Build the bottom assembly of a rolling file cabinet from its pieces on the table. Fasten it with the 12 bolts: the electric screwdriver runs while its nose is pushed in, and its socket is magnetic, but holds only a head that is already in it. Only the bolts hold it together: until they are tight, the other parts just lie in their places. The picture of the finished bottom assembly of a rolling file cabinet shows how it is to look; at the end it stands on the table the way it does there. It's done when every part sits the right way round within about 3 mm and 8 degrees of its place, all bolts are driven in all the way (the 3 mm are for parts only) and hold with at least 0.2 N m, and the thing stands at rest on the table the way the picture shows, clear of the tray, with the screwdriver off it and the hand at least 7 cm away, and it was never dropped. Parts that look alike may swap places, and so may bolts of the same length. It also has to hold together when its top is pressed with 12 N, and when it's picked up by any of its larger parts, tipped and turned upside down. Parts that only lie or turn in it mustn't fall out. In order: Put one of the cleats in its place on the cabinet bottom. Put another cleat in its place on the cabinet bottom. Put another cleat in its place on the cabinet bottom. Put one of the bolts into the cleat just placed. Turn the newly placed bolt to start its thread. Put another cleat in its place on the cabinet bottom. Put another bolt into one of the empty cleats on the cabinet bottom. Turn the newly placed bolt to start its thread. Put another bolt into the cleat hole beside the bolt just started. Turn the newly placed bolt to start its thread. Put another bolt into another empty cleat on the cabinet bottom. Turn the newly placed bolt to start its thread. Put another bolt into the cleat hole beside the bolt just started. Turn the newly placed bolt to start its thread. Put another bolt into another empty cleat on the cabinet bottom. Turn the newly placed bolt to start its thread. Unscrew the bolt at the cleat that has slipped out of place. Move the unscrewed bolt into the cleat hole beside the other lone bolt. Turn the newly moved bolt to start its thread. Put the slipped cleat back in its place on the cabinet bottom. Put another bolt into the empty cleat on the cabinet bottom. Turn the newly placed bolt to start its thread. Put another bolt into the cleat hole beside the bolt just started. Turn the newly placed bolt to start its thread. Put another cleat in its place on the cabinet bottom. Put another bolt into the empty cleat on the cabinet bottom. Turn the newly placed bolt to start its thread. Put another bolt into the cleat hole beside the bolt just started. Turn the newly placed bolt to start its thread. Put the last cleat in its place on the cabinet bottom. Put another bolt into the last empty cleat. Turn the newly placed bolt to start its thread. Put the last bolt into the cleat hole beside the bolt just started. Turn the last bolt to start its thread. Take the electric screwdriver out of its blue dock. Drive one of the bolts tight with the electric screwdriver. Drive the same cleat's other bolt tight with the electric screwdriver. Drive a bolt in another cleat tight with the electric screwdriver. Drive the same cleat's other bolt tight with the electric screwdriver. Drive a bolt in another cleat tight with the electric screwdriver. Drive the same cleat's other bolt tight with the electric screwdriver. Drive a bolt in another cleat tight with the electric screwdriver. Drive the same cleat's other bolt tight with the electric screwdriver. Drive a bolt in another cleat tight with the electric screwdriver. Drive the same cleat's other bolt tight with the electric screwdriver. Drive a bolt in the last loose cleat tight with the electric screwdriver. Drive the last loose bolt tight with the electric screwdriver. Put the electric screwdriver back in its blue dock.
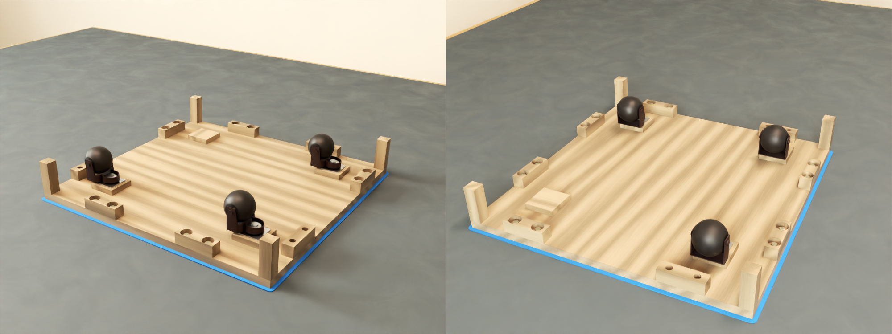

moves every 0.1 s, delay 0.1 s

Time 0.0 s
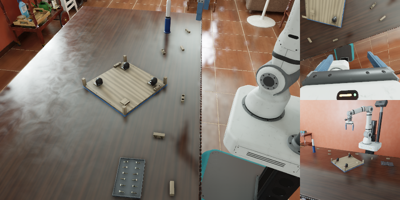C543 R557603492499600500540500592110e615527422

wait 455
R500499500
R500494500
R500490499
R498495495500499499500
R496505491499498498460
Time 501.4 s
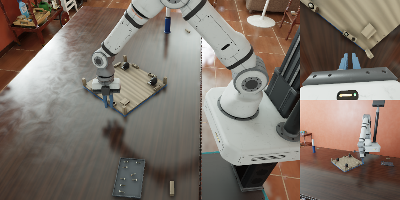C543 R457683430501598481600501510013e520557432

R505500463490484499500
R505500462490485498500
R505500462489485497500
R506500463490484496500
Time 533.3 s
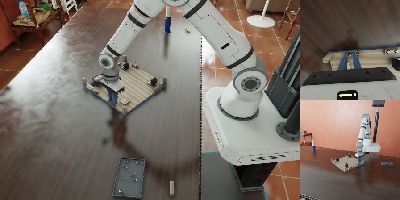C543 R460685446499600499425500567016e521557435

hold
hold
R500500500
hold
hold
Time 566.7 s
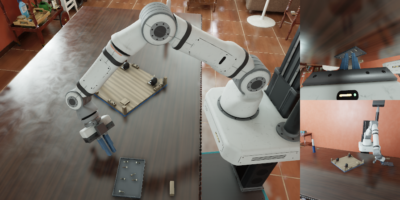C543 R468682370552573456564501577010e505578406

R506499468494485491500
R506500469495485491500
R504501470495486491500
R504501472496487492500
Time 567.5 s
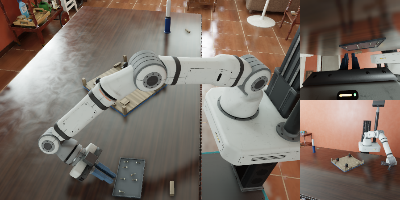C543 R472683346581553474530501596010e499606387

R501507493499497498500
R500507497
hold
hold
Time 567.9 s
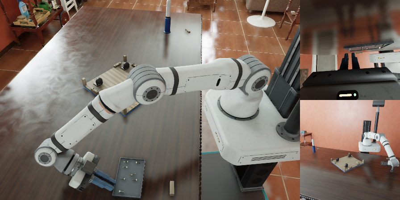C543 R472686344583551477526501597010e499611386

R500499500500500500500
hold
hold
hold
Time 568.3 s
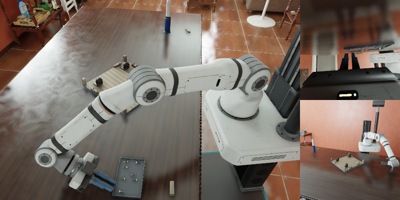C543 R472686344583550478526501597010e499611386

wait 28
R502500500
R504501500
R505502499500501500500
R506502499
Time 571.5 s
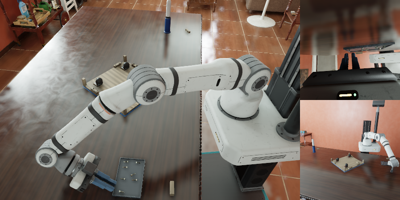C543 R473686344583551477526501597010e499610386

R505502499
R505501499
R504501499500501500500
R505501499
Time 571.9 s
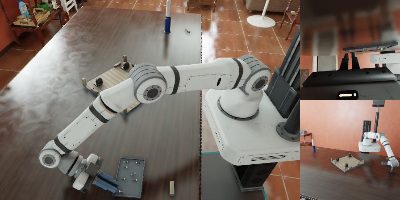C543 R475687343583550477527501596010e499608385

R505502499
R504502499
R504503499
R503503499
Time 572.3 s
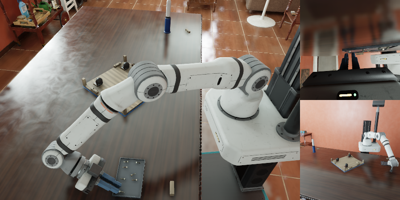C543 R477688343583550476527501596010e500607385

R502502500
R502501502
R501500503
hold
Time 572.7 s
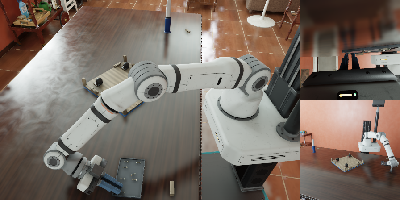C543 R478689343583550476527501596010e500606385

hold
R501500500
R501501500
hold
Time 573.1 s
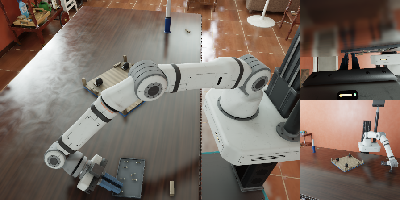C543 R478689343583550476527501596010e500606385

R500502500
hold
R500501500
R500501500
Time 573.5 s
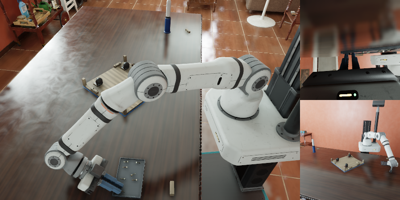C543 R478690343583550476527501596010e500607385

hold
R500502500
hold
R500500500
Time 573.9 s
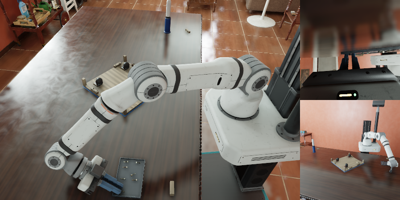C543 R478690343583550476527501596010e499607385

hold
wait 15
R500500500500501500497
hold
R501500500500500500497
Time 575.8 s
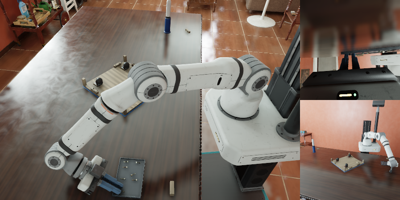C543 R478690343583550475528501596005e499607385

hold
hold
R500500500500500500497
R500500500500500500504
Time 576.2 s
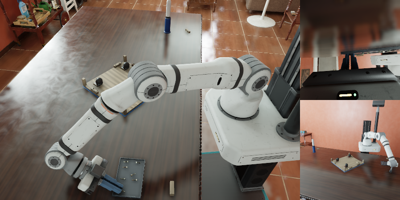C543 R478690343583550476528501596005e500607385

hold
hold
hold
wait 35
R500496500
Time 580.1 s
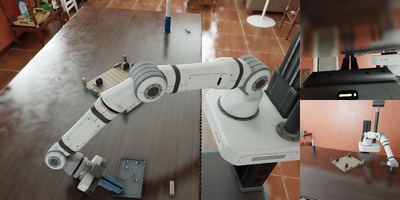C543 R478690343583550476528501596005e499607385

R500491500
R500483500
R500475500
R496472508500499502500
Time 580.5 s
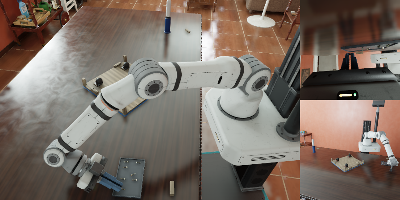C543 R478684343583550475528501596005e501602386

R491476523501496504500
R485482537502493507500
R482488545502491510500
R481493549502491511500
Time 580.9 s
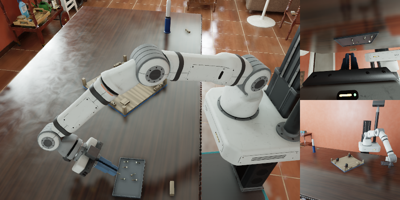C543 R473676357579559483520501598005e501593391

R480496551502491511500
R479499552502490512500
R480501553502490512500
R482501553502490512500
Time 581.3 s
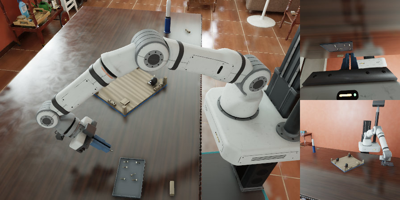C543 R465675376571570493508501600005e501589398

R483501554501490512500
R485501554500490512500
R487501554500490513500
R489501553500490513500
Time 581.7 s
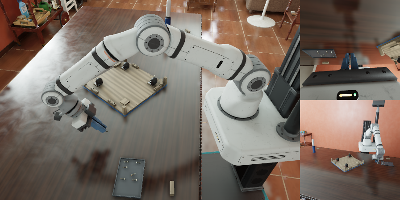C543 R457676402556583504492501600005e503579410

R491501553500490512500
R493501554499491512500
R495500554498491512500
R498500554498491512500
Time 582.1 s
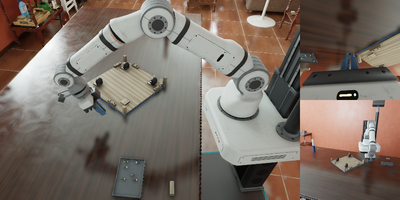C543 R454676425539591509478500598005e508571420

R500501554498491512500
R503501554498490511500
R505500554497490511500
R506500553496491511500
